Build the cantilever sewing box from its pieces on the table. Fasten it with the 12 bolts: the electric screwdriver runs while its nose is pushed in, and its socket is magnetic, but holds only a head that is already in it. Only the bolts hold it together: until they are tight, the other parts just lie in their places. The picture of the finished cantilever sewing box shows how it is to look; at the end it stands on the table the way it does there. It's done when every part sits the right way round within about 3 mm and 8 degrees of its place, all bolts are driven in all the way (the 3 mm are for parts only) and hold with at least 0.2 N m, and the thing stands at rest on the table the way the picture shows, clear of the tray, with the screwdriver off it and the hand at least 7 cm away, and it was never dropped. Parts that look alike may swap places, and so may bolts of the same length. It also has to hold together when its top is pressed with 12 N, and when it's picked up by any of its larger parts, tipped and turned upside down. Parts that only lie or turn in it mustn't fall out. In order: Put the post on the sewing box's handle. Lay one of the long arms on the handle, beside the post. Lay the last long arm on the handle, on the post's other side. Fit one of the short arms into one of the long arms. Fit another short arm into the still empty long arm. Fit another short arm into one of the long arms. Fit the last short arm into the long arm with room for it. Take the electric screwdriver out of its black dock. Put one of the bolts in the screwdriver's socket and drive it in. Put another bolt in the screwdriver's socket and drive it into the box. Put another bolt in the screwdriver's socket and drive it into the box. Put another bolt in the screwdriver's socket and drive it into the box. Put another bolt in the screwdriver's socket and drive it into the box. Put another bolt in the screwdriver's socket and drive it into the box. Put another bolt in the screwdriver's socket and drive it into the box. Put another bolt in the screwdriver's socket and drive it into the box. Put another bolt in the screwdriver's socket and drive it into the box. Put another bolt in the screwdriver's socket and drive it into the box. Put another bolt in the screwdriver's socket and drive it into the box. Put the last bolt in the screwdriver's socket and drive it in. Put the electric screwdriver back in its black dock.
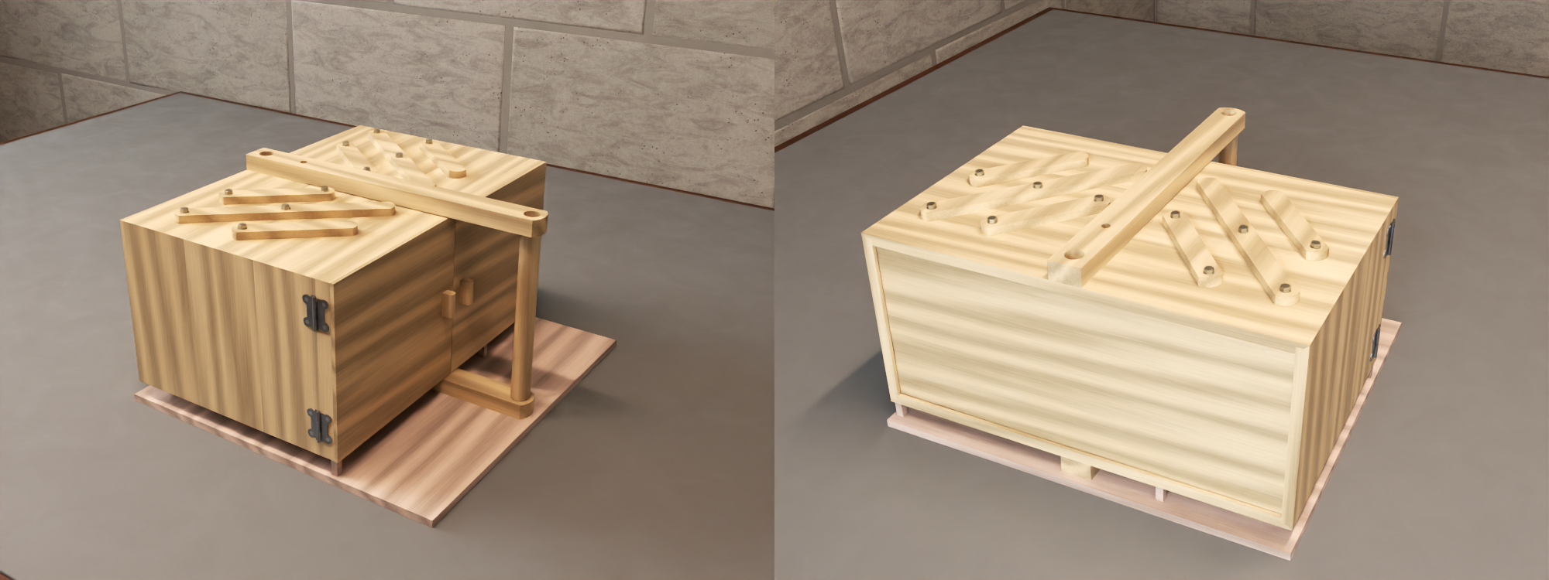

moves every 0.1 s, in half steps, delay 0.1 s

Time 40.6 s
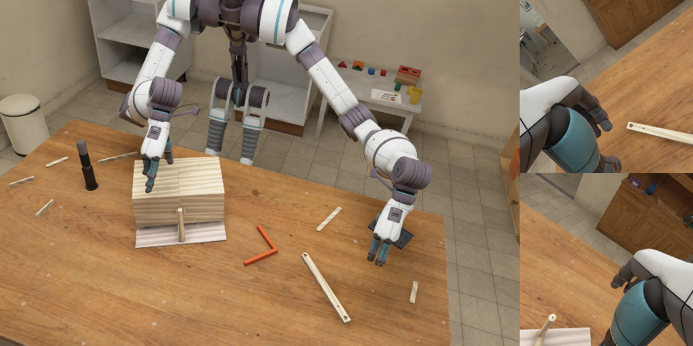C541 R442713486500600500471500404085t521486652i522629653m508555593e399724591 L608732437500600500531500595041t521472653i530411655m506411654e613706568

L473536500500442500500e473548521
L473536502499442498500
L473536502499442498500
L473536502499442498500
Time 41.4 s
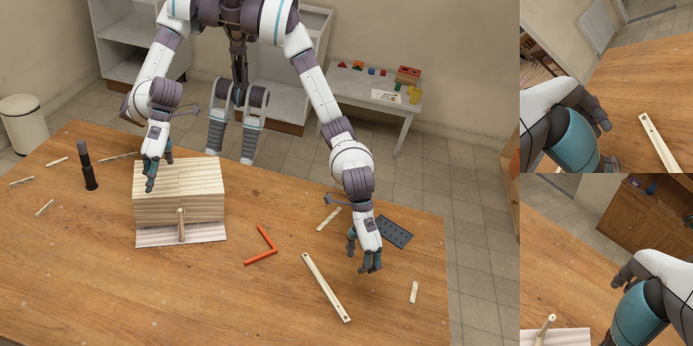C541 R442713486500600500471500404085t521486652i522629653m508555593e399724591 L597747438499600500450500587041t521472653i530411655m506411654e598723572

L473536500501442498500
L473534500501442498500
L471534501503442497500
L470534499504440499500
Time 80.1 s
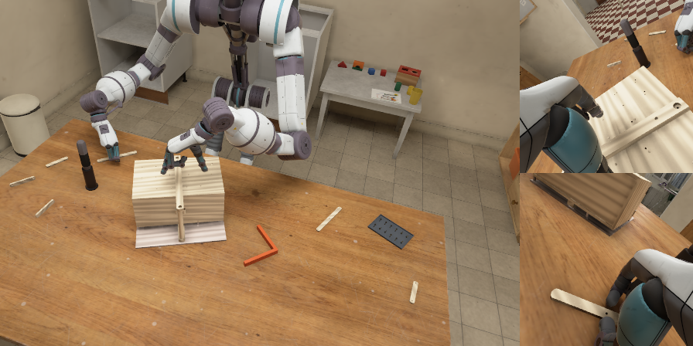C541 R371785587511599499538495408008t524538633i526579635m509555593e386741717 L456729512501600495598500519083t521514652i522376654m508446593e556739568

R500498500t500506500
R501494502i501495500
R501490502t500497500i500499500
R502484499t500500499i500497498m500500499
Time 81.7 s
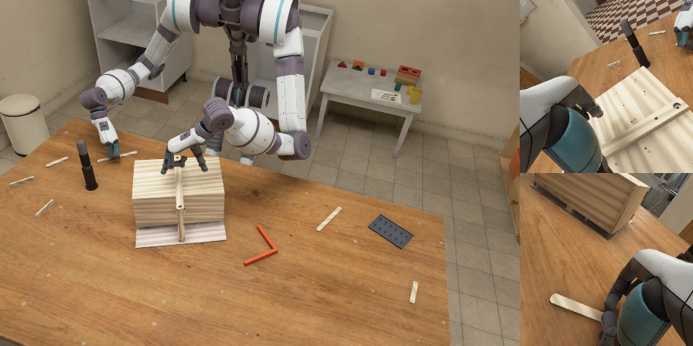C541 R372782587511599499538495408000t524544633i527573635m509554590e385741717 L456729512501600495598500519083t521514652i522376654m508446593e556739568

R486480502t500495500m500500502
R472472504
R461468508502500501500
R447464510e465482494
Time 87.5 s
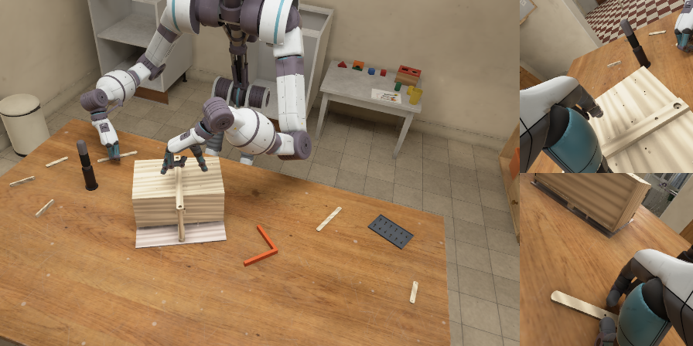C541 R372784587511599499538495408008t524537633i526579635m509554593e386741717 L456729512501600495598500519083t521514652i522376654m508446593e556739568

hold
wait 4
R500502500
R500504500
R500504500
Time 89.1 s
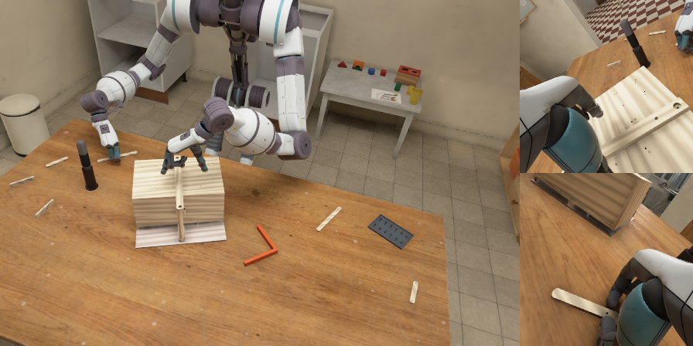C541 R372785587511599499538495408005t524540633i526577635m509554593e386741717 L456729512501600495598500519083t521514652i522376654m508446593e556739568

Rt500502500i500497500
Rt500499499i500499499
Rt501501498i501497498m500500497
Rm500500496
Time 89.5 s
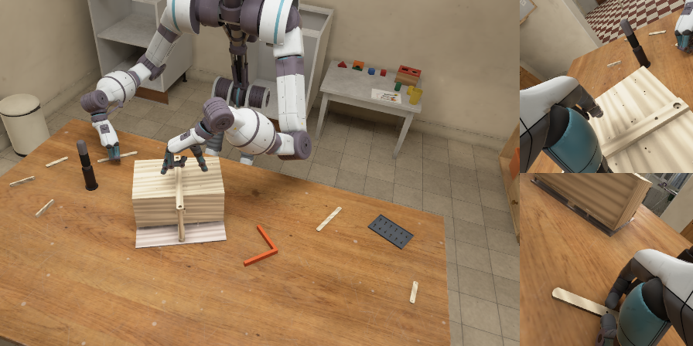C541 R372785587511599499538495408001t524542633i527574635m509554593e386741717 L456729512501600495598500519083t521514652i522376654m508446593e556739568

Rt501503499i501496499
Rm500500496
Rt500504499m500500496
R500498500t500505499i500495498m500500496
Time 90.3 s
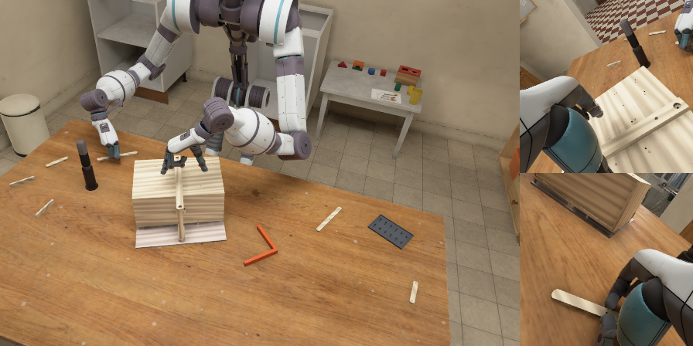C541 R372783587511599499538495408001t524542633i527573636m509554582e386741717 L456729512501600495598500519083t521514652i522376654m508446593e556739568

R501462502
R501468502m500501498
R500478500m500501498
hold
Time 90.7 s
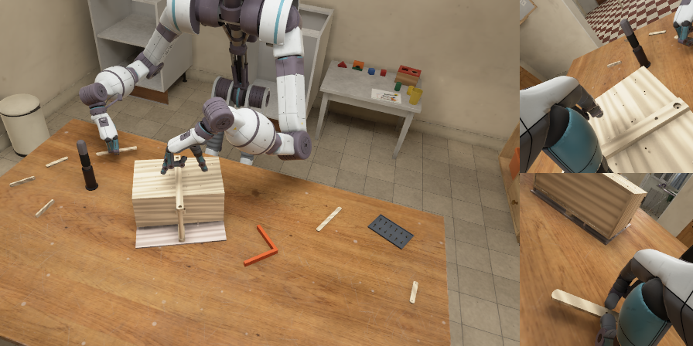C541 R372777588511599499538495408001t524542633i527573636m509555580e383739718 L456729512501600495598500519083t521514652i522376654m508446593e556739568

R500496500
hold
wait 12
L500496500
R500498500 L500490500
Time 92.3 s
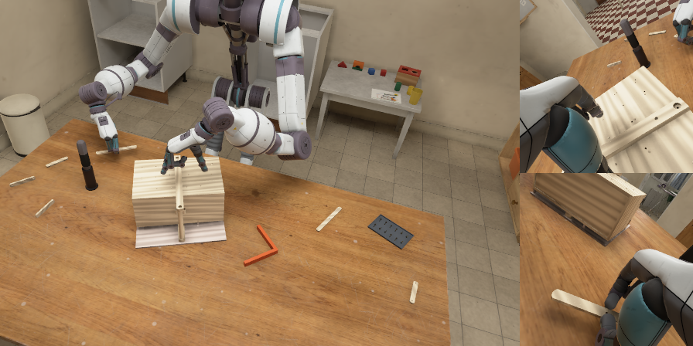C541 R372776588511599499538495408001t524542633i527573636m509556579e383739718 L456729512501600495598500519083t521514652i522376654m508446593e556739568

R501490498500502500500 L504482501499504498500
R505478494500504500500e503504495 L510476499499508496500t500499500i499502500
R508458491500506500500 L524472497500516492500t500495501i499505500
R510440486500510500500 L538474495500526487500t500492502i500507500
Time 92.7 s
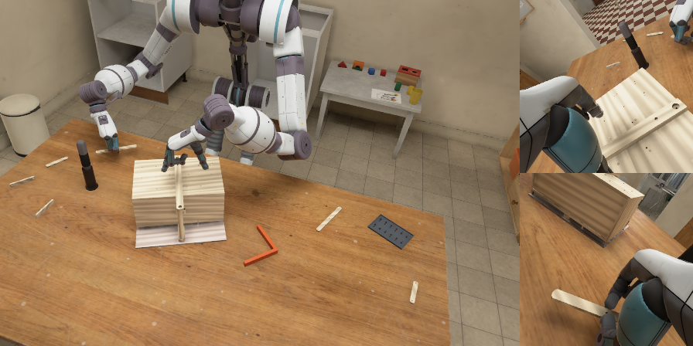C541 R372774587511599498537494407001t524542633i527573636m509556579e383739718 L457725512502600495599499516082t521514652i522377655m508446593e556737566

R515422481502514499500e487504479 L557476489501536483500t500490501i500506499e550442445
R521410479502516499500 L573476484500544481500t500489500e579414432
R523402474500516500500 L587472477504546480500t500489500i500505499e602388429
R526402469500516500500 L594470478507544481500t500490500i500507500e606376436
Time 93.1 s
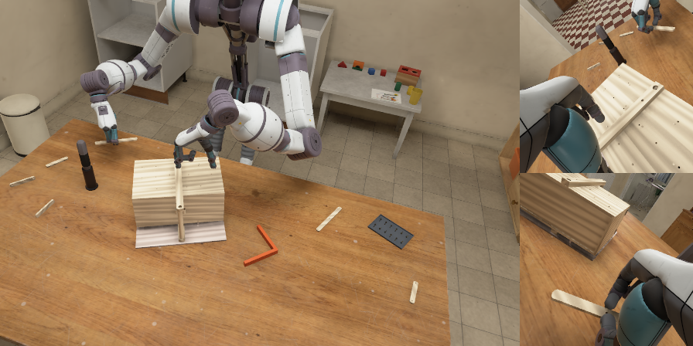C541 R375759584511599498528495404001t524542633i527573636m509556579e381740714 L467720510512599492599487493065t521502653i521387655m508446593e565726556

R529408464502518499500 L597470476509540483500t500490500i500510496e606372449
R532414461502520499500 L598476478510536486500t500490497i500511491e590388466
R538420455502522499500 L599478476513532488500t501490490i502510486e580402480
R545430450502524499500 L600488478514528490500t502489485i503508484e572414490
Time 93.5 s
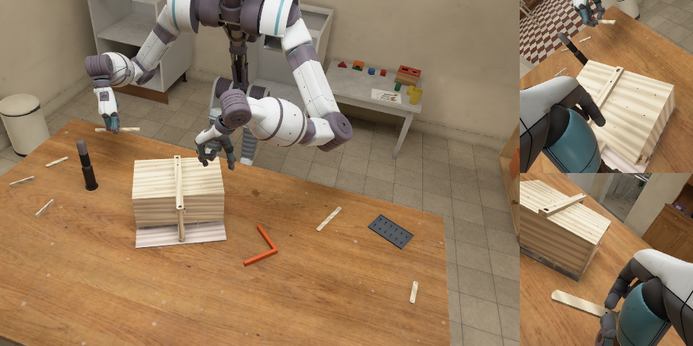C541 R381739577510599497515495401001t524542633i527573636m509556579e375741702 L487714506522597491590476464047t522490653i522399651m508446593e586701545

R552444438502528499500 L602494477514522491500t502491484i502508489e570426502
R556458429500528500500 L604496478513518496500t502494489i502509495e566436511
R561474425502530499500 L606496478513516496500t500493494i501510499e564440516
R564484424502530499500 L606496476514514498500t500491498i501511500
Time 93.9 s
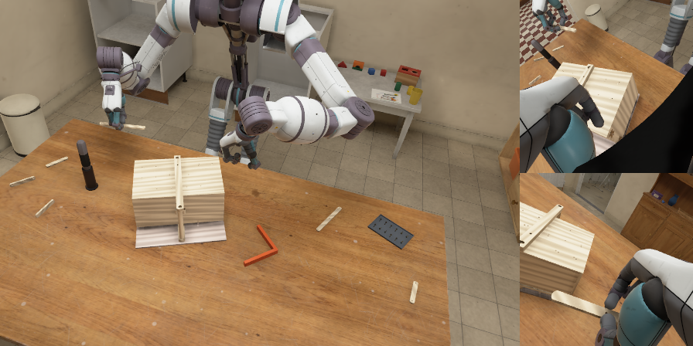C541 R391727564510599496496497400001t524542633i527572636m509556579e373744681 L508713501526596495581476447029t524477636i525411635m508446593e600686545

R568492423500532500500e546524385 L606498476513510500500t500490499i501505500e553460522
R568498423500532500500t500506498 L604504478511506501500i500504500e556456527
R568504421500532500500 L607508482509504501500t500494500i500502500
R568506421501532502500 L605516487507504504500t500504499i500502499
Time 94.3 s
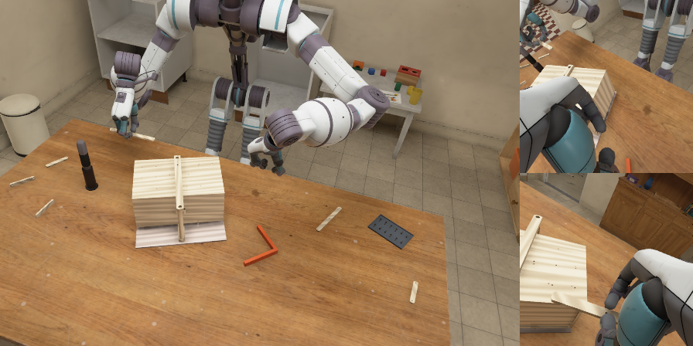C541 R405726549510599496474498404001t524542633i527572636m509556579e382749657 L530713497526597502576481438014t524467633i526420635m508446593e612676550

R566518421502532501500t501506497 L600532486508502506500t500499498i501507497m500500498
R566524421502534501500 L596544485506498506500t501493496i502511495m501501496
R563532424501536502500t501505498 L591556485504496505500t501487496i502513494e536494535
R560534429501538502500i501494497e558498436 L586562486502498506500i501507497m500500496
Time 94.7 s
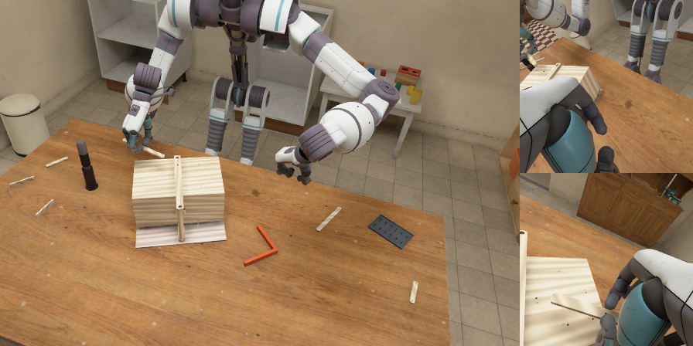C541 R418728532509599495452500412001t524542634i527572636m509556579e395751638 L551718494522597507576488437008t524464631i527427633m508446591e621674558

R549538443500534500500e528490449 L583568489502496508500t499503503i498490504m500500503
R537542457500528500500i501495497 L581576492502496508500m500500503
R521538473500518500500 L577578491500496506500m500500503
R512532486500510500500 L573578492498494507500m500499502
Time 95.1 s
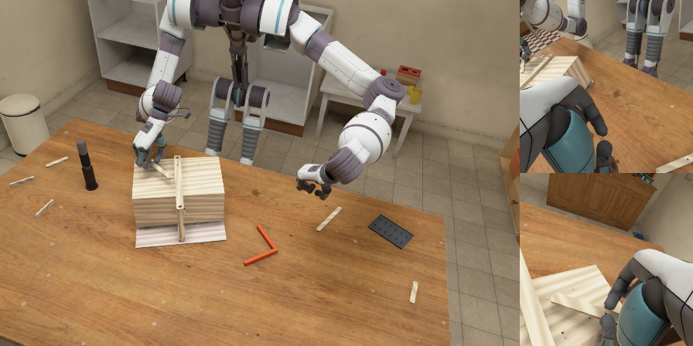C541 R428736520507600494432501427001t524542634i527572636m509556579e404750627 L568733492516598510579493439004t524460632i527425634m509447591e627675564

R505524494 L574578494496494507500i500499501
R502516499 L574580494496494507500
L565572495496494507500
L554562498495494506500e508504512
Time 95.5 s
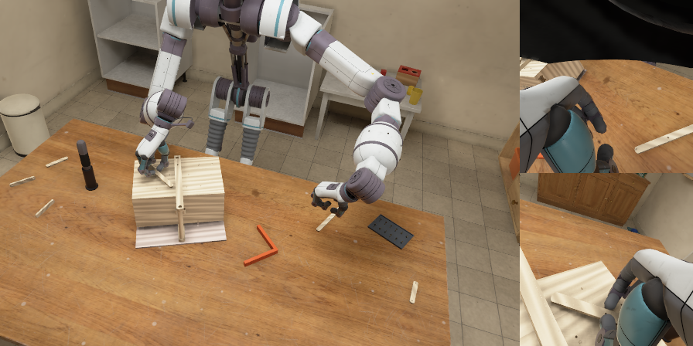C541 R430741518507600494429501430001t524542634i527572635m509556579e407751627 L583749490510599509581497442009t524463633i526421635m509446593e630677569

R500500500 L537544499497496503500
L525528501497498503500
Rt501506497 L513516500
hold
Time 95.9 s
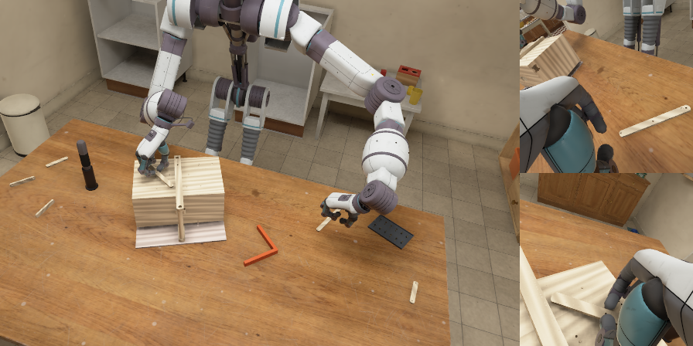C541 R430741518507600494429501430001t524542634i527572635m509556579e407751628 L592759490506600508583500445009t524463633i526421635m509446593e631679571

R500500500
hold
hold
hold
hold
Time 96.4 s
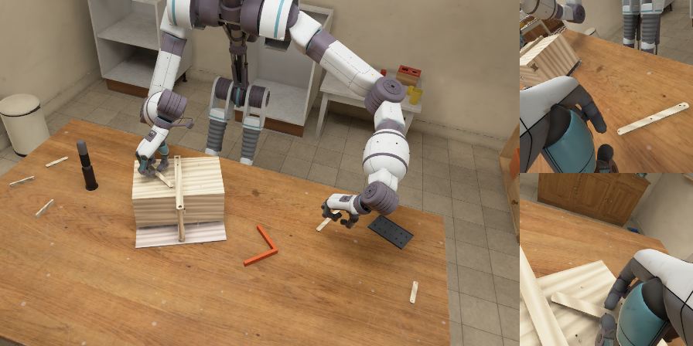C541 R430741518507600494429501430001t524542634i527572635m509556579e407751628 L592760490506600507583499445009t524463633i526421635m509446593e631679571

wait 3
R500500500500502500500
R499502498e494500495
R498506499500502500500
R495510497500504500500
R497510497500504500500 L500498500
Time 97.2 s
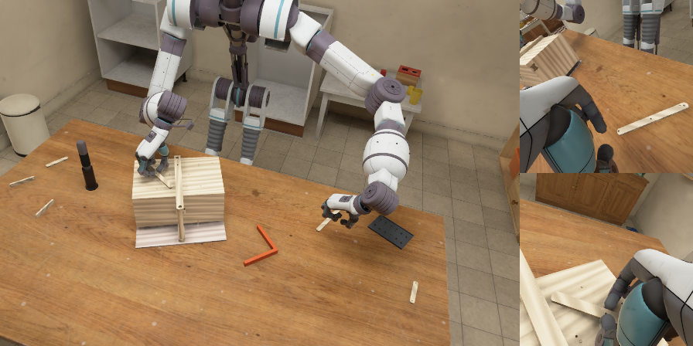C541 R430742518507600494428501431001t524542634i527572635m509556579e406751628 L592760490506600507583499445009t524463633i526421635m509446593e631679571

R499510498
R499510498500502500500
Rt501507497
R498504501
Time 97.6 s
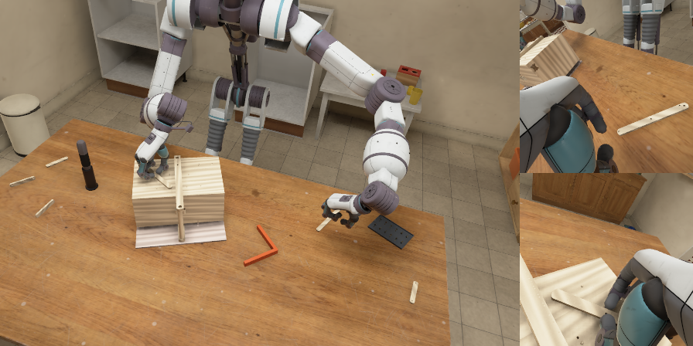C541 R429744517507600493426501432001t524542634i527572635m509556579e407752628 L592760490506600507583499445009t524463633i526421635m509446593e631679571

R501504502
hold
R502502501
hold
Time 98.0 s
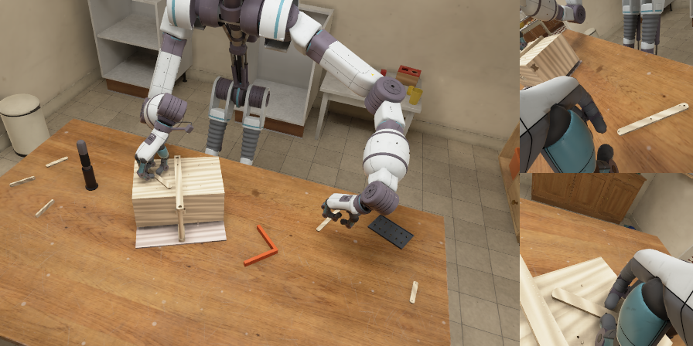C541 R429744518507600493426501432001t524542634i527572635m509556579e407752629 L592760490506600507583499445009t524463633i526421635m509446593e631679571

R499502498i501494497
R497502497
R497504497
R497504497
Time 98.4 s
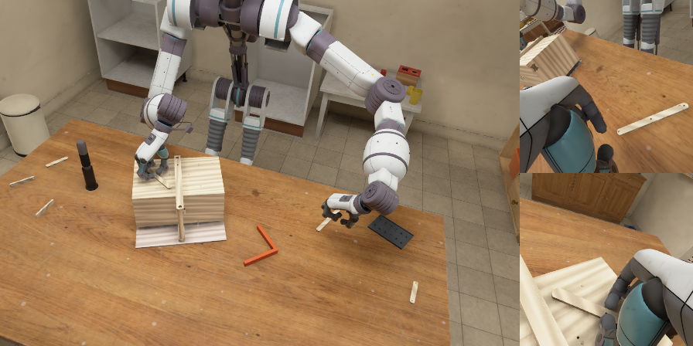C541 R429744517507600493426501432001t524542634i527572635m509556579e407752629 L592760490506600507583499445009t524463633i526421635m509446593e631679571

R499502498
R500502500
Ri501493497
hold
hold
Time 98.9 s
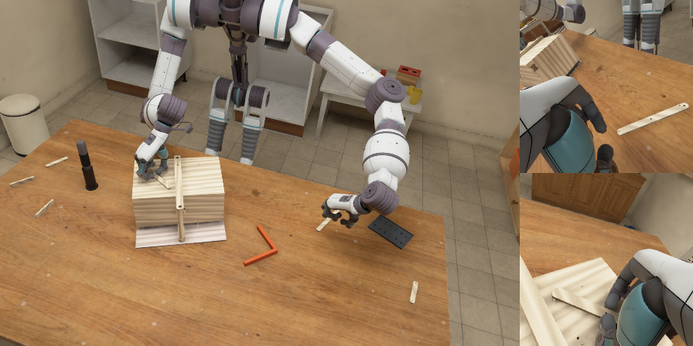C541 R429744517507600493426501432001t524542633i527572635m509556579e407752629 L592760490506600507583499445009t524463633i526421635m509446593e631679571

hold
hold
Ri501494497
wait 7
R500500500
R501498502
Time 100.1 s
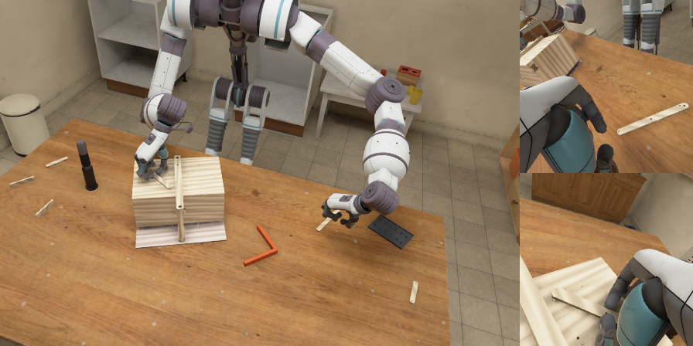C541 R429744517507600493426501432001t524542633i527572636m509556579e407752629 L592760490506600507583499445009t524463633i526421635m509446593e631679571

R501498502500494500500
R499498504500488500500
R499498502500490500500
hold
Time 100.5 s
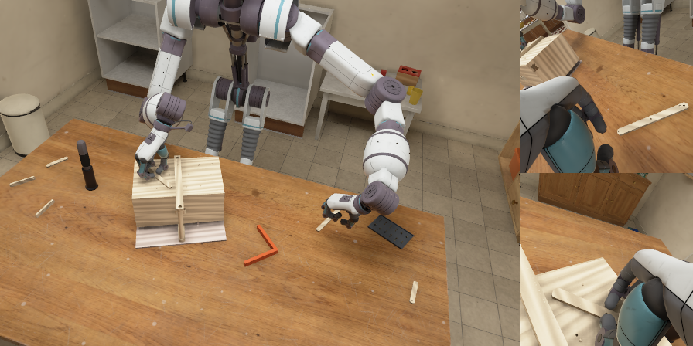C541 R429744518507600494430501429001t524542634i527572636m509556579e406752629 L592760490505600507583499445009t524463633i526421635m509446593e631679571

R500502500
R501504502
hold
R501502502
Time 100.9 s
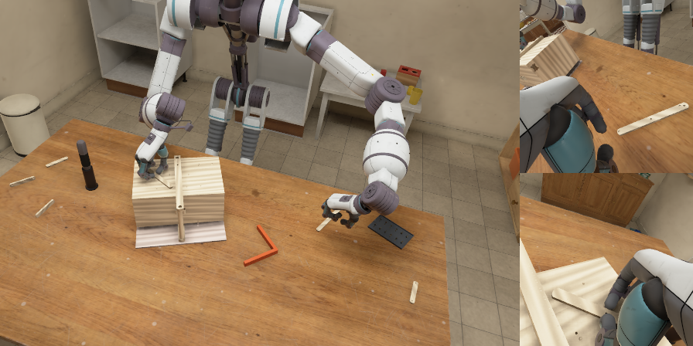C541 R429744518507600494430501428001t524542634i527572636m509556579e405752630 L592760490506600507583499445009t524463633i526421635m509446593e631679571

R500502500t500506497
R499502498
R497500497
R497500497
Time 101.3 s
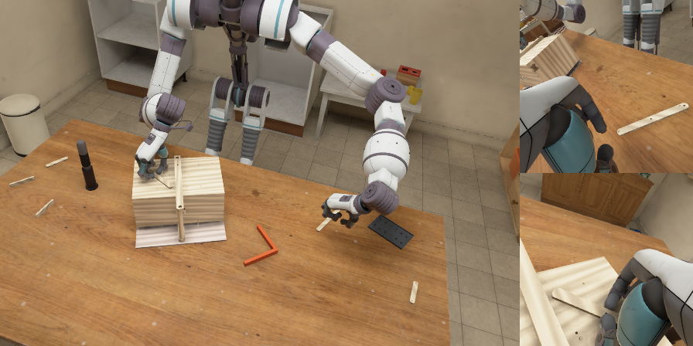C541 R429745518507600494430501428001t524542634i527572636m509556579e406752630 L592760490506600507583499445009t524463633i526421635m509446593e631679571

hold
R501502502
R503502503
hold
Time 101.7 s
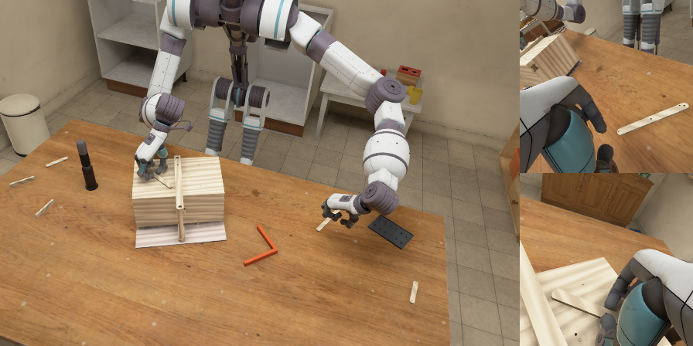C541 R429745518508600494430501428001t524542634i527572636m509556579e405752630 L592760490506600507583499445009t524463633i526421635m509446593e631679571

hold
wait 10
Rt500503499i500497499
Rt500499500i500499500
Ri500501500
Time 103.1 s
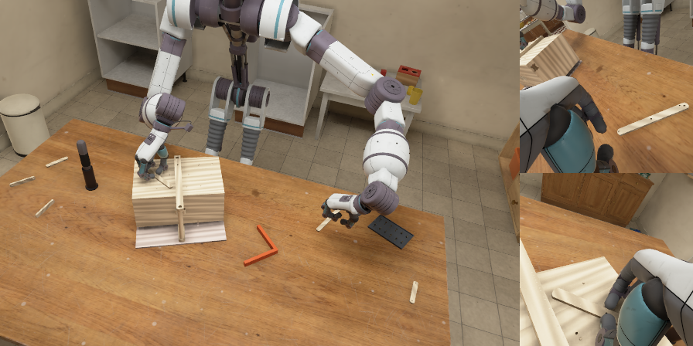C541 R429745518508600494430501428001t524542633i527572636m509556579e406752630 L592760490506600507583499445009t524463633i526421635m509446593e631679571

hold
Rt500498500i500502500
Rt500498500i500502500
Rt500496500i499505500m500500501
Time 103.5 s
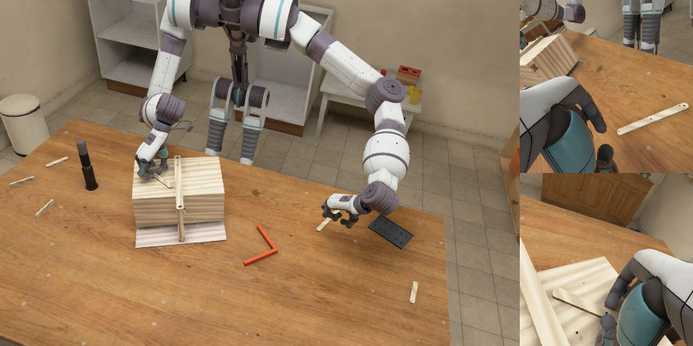C541 R429745518508600494430501428003t524541633i527574636m509556579e406752630 L592760490506600507583499445009t524463633i526421635m509446593e631679571

Rt500498500i499504500m500499507
hold
Rm500500507
Rm500500507
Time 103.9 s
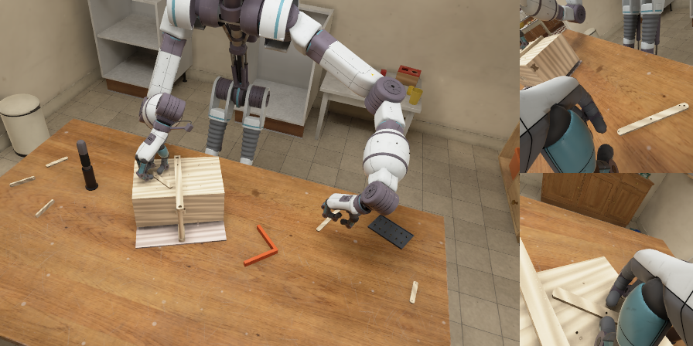C541 R429745518508600494430501428007t524539633i526578636m509555584e406752630 L592760490506600507583499445009t524463633i526421635m509446593e631679571

Rm500500506
R500498500m500499505
R500496500
R500492500
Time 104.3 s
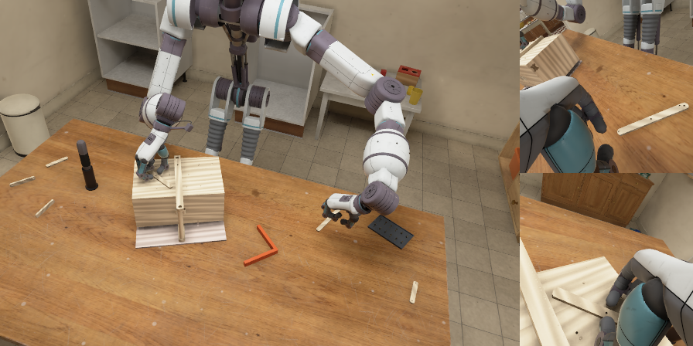C541 R429745518507600494430501428007t524539633i526578636m509555591e406752630 L592760490506600507583499445009t524463633i526421635m509446593e631679571

R498488501
R498488501
hold
hold
